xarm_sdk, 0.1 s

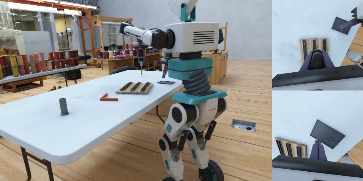R 514 -126 62, 1 34 -94, -68 -69 -25, 2. L 543 88 226, 0 0 -100, -57 -82 -1, 37. Base. Camera -877 878 409, 86 -44 -26, -47 -88 -5
right.set_servo_cartesian([513.7, -125.7, 62.2, -165.0, 13.0, -40.9])
right.set_gripper_position(14)
left.set_servo_cartesian([543.1, 88.4, 225.5, -179.6, -0.1, -35.1])
left.set_gripper_position(247)
base.move(0.0, 0.0, 0.0)

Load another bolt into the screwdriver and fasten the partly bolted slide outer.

right.set_servo_cartesian([511.7, -112.0, 64.6, -154.1, 11.3, -22.7])
right.set_gripper_position(0)
left.set_servo_cartesian([515.2, 58.8, 244.7, -179.9, 0.3, -35.1])
left.set_gripper_position(68)
base.move(-0.2, 0.0, 0.0)
